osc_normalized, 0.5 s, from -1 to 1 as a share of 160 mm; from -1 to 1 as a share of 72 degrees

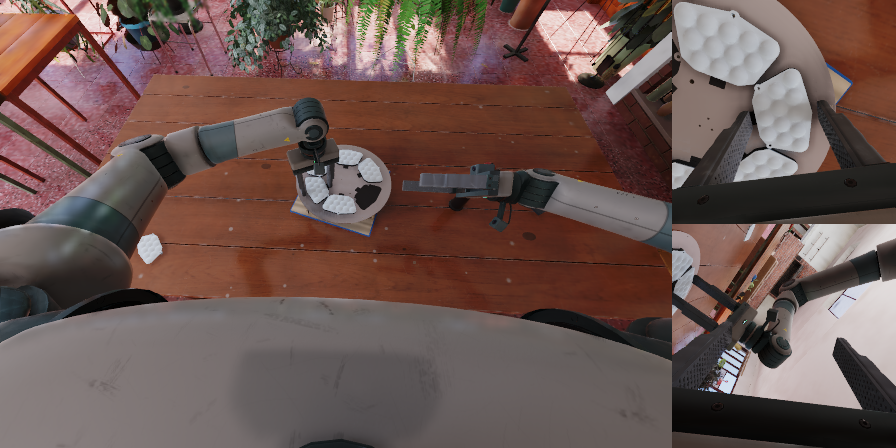R 432 -159 270, 0 100 1, -50 0 87, 120. L 547 84 72, 1 2 -100, -42 91 2, 78. Base. Camera 117 1 705, 43 2 -90, 5 -100 0

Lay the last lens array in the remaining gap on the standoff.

[0.000, 0.000, 0.000, 0.000, 0.000, 0.000, -0.87, -0.029, 0.069, 0.198, 0.000, 0.008, -0.049, -0.21, 0.000, 0.000, 0.000]
